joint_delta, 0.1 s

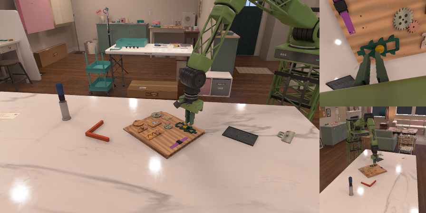R joints 11 66 85 2 29 -13, 959 -167 48, 0 1 -100, 2 -100 -1, 15. Torso joints 816. Base. Camera 1661 376 593, -60 -65 -45, -74 68 0

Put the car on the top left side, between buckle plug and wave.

R492479535501486508500 B500500500
